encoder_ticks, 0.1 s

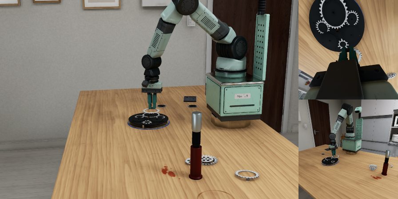R joints -29 48 -33 122 58 28 59, 399 -17 105, 0 -1 -100, -95 31 0, 11. Camera 613 1656 594, -11 -96 -26, -99 12 -2
1713,2590,1668,3433,2706,2371,2719,11

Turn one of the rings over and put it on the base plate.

1737,2594,1666,3472,2781,2353,2749,0
